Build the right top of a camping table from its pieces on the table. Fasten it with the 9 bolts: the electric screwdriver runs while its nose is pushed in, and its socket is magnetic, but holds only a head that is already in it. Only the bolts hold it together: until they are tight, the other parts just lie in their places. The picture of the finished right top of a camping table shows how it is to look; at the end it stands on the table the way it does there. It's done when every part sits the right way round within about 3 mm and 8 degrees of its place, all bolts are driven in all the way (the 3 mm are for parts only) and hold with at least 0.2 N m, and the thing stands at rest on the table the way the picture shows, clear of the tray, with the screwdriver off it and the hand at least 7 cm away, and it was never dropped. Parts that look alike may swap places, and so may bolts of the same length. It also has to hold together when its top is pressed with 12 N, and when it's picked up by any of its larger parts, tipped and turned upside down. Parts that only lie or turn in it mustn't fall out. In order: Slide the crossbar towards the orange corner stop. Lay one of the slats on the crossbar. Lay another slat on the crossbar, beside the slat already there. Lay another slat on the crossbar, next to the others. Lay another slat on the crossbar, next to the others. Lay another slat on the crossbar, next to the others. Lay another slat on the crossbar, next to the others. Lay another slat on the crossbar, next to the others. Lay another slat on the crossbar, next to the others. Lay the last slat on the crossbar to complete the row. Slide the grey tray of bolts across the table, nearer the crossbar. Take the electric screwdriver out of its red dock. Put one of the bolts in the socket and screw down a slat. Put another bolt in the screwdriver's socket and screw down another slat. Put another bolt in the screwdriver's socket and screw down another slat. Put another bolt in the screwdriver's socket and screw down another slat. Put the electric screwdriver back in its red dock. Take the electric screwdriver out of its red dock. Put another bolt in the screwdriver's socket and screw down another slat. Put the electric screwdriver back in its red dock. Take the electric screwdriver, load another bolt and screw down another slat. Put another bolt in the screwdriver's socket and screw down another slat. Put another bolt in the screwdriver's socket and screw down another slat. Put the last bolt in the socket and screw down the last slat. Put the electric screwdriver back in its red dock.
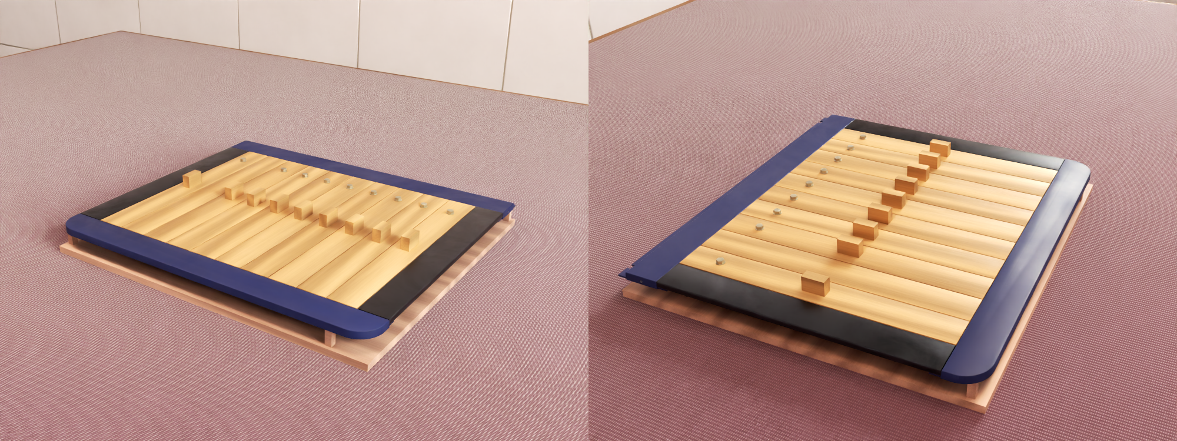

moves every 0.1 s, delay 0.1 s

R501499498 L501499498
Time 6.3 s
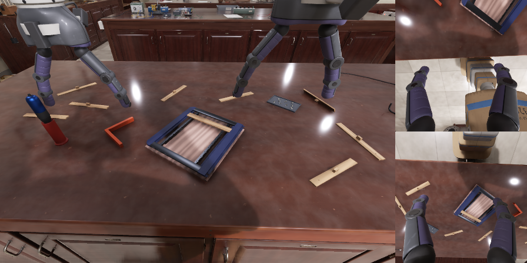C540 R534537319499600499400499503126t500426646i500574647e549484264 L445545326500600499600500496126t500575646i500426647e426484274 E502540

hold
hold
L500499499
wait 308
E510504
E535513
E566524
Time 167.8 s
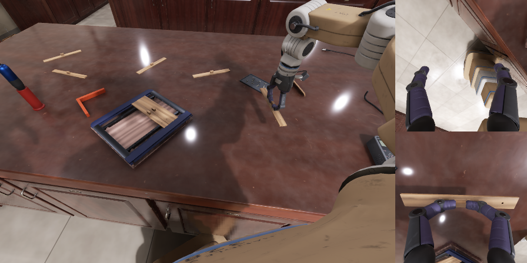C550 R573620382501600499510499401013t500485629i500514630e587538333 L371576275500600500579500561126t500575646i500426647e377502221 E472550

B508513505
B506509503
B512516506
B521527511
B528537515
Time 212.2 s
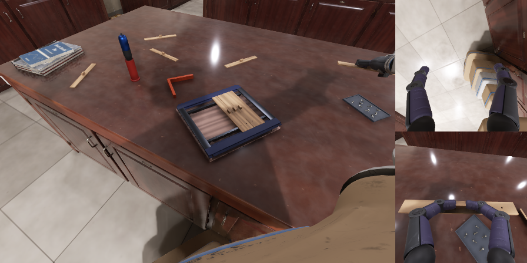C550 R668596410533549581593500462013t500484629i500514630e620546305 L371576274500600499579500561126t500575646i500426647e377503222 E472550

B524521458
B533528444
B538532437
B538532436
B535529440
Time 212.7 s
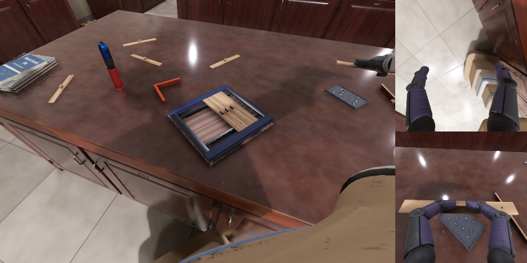C550 R668595411533549581593499462013t500484629i500514630e620546307 L371576274500600500579500561126t500575646i500426647e377503222 E472550

B529525450
B520517467
B510509483
B506508486
B510517474
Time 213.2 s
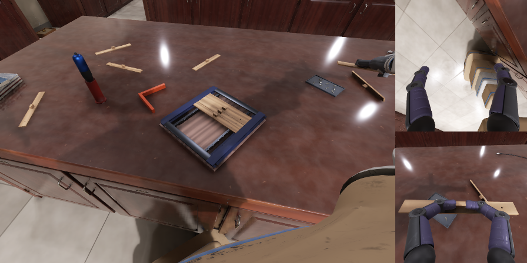C550 R669595410533549581593499462013t500484629i500514630e621546306 L372576274500600499579500561126t500575646i500426647e378503221 E472550

B517528457
B523537444
B526542436
L500499499 B527542435
B525539439
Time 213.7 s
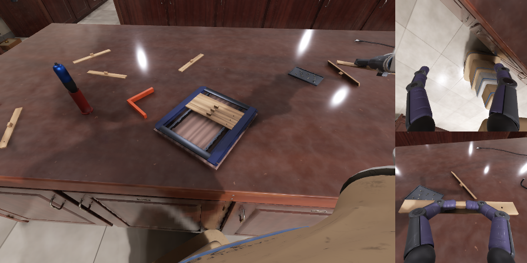C550 R668595411533549581593499462013t500484629i500514630e620546306 L371576274501600500579500561126t500575646i500426647e377503222 E472550

B520532451
B512521468
R502499498 B506511484
B503510486
B505520473
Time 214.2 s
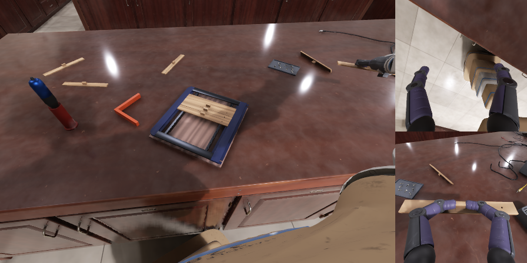C550 R669595410533549581593499462013t500484629i500514630e621546306 L372576274500600500579500561126t500575646i500426647e378503221 E472550

B508533456
B511542443
B512547436
B512547435
B511544440
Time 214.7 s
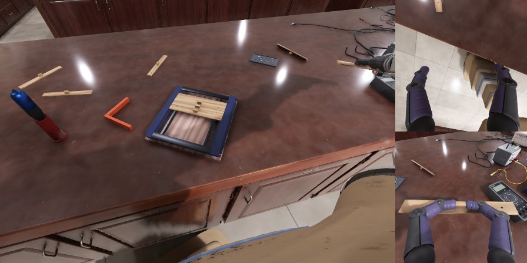C550 R668595411533549581593499462013t500484629i500514630e620546303 L371576274500600500579500561126t500575646i500426647e375503224 E472550

B509535453
B506524468
B502512483
B499510486
B498521473
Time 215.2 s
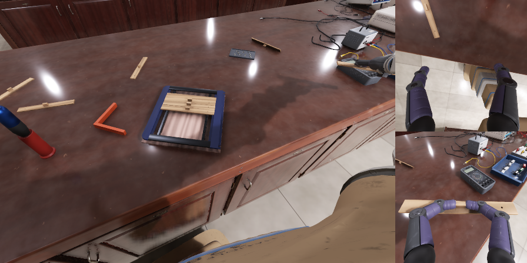C550 R668595411533549581593500462013t500484629i500514630e621546305 L371576274500600500579500561126t500575646i500426647e377503222 E472550

B498534457
B498544444
B497548437
B497549437
B498545442
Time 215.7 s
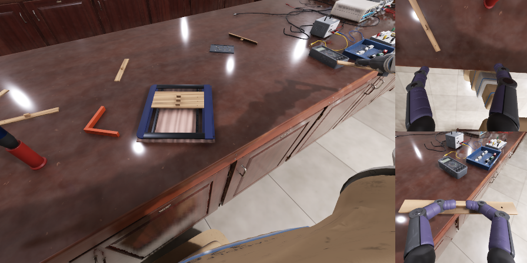C550 R668595411533549581593499462013t500484629i500514630e620546302 L371576274500600500579500561126t500575646i500426647e375503223 E472550

B498535454
B498523469
Ri500493496
hold
hold
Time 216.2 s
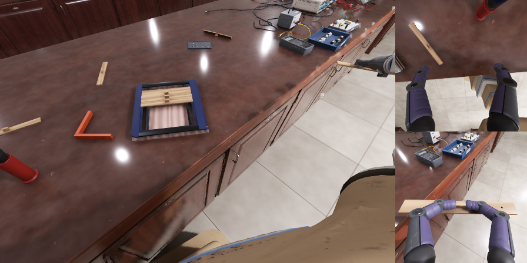C550 R668595411533549581593500462013t500484629i500514630e621547307 L371576274500600500579500561126t500575646i500426647e378503222 E472550

hold
hold
hold
hold
hold
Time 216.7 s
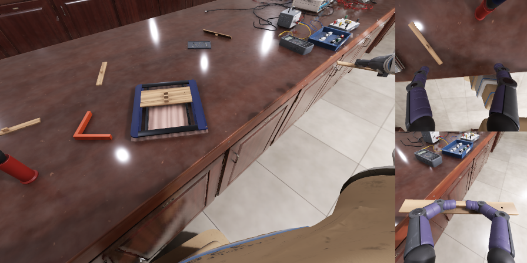C550 R668595411533549581593500462013t500484629i500514630e620546306 L371576274500600500579500561126t500575646i500426647e377503221 E472550

hold
hold
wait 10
R498498498
R494498498
R489498497500499500500
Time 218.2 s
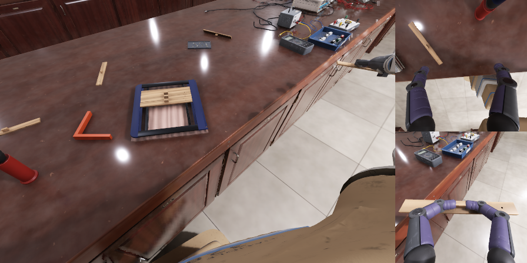C550 R668596411533549581593500462013t500484629i500514630e620546306 L371576274500600500579500561126t500575646i500426647e377503221 E472550

R479500496500498500500
R470501494500498500500
R459502493500497500500
R452501492500496500500
R448503492500496500500
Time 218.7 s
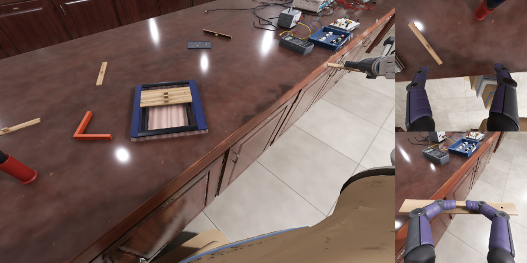C550 R655596409531549582594499465013t500484629i500514630e623541301 L371576274500600500579500561126t500575646i500426647e377503221 E472550

R445503492500495500500
R445502492500495500500
R446502492500495500500
R446503492500496500500
R447504492500496500500
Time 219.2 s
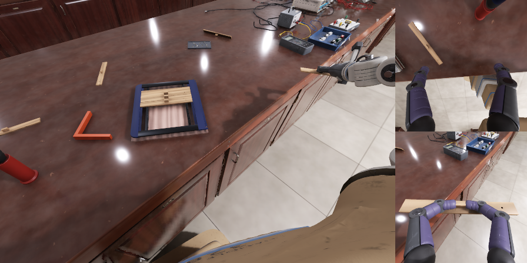C550 R627599406525548584596499472013t500484629i500514630e625538299 L371576274500600500579500561126t500575646i500426647e377503222 E472550

R446503493500496500500
R447503493500496499500
R446503492500495499500
R445503492500495500500
R445503492500496500500
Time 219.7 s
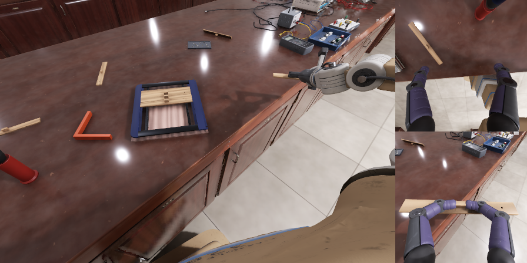C550 R600601402519548585598498479013t500484629i500514630e623543303 L371576274500600500579500561126t500575646i500426647e377503221 E472550

R446503493500496500500
R447502493500496500500
R446502493500496500500e477521523
R447502493500496499500
R446502493500496499500
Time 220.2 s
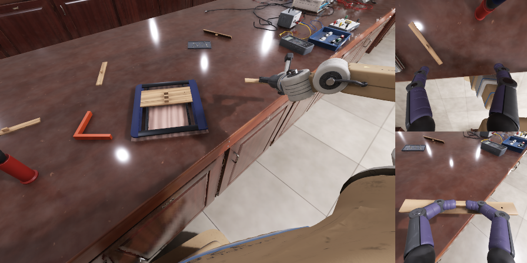C550 R568604399512548587599498488013t500484629i500514630e612555315 L371576274500600500579500561126t500575646i500426647e378503221 E472550

R447503493500496500500
R447504493500496500500
R447503493500496500500
R447503492500496499500
R446502492500496499500
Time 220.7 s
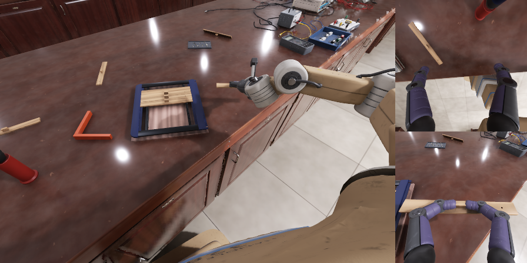C550 R543606397506548587600497494013t500484629i500514630e598564324 L371576274500600500579500561126t500575646i500426647e378503221 E472550

R447502492500497500500
R447503492500497500500
R446503492500496500500
R447503492500496500500
R447503492500495500500
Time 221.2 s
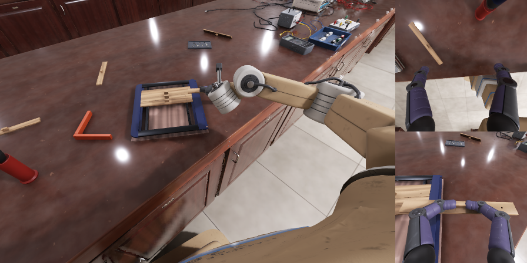C550 R515608393501549587600496501013t500484629i500514630e576573330 L372576274500600500579500561126t500575646i500426647e378503221 E472550

R448502492500495500500
R447501492500495500500
R447503491500496500500
R451504492500496500500
R458507493500496500500
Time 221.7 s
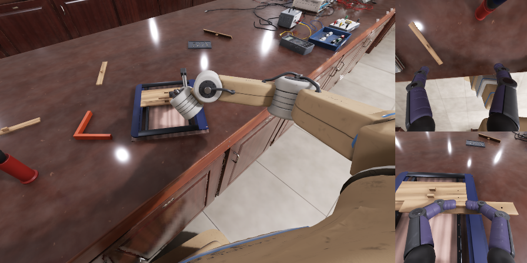C550 R486611390495549587600495508013t500484629i500514630e552570332 L372576274500600500579500561126t500575646i500426647e378503221 E472550

R465511493500497500500
R476515495500498500500
R486517497e485502493
R494516498
R499514498500499501500
